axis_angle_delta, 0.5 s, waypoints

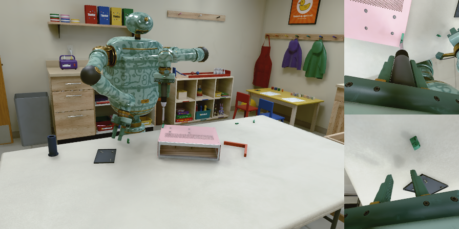R 275 -274 42, 10 -39 -92, 97 24 1, 39. L 387 -36 279, 1 -1 -100, -71 -71 0, 33. Base. Camera 1472 -911 600, -72 63 -30, 65 76 4

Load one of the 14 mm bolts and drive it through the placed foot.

right position: 0.0 0.0 0.0; rotation: -0.37 0.93 0.00 0.2
left position: -0.2 0.2 -0.2; gripper: 0.0
base: 0.0 0.0 0.0
